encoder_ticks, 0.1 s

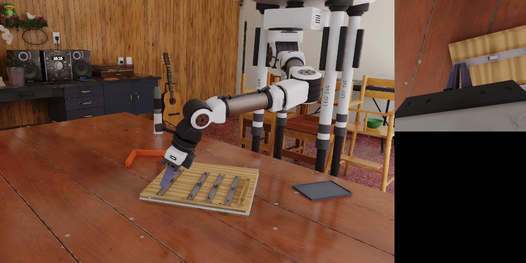R joints -41 78 94 72 -95 -63 40, 883 -37 53, 16 -38 -91, -92 -39 0, 6. Torso joints 672. Base. Camera 1497 557 439, -76 -60 -27, -62 78 2
1579,2932,3122,2866,968,1333,2502,6,672,0,0,2048

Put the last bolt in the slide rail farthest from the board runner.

1582,2925,3124,2860,972,1337,2505,4,672,0,0,2048
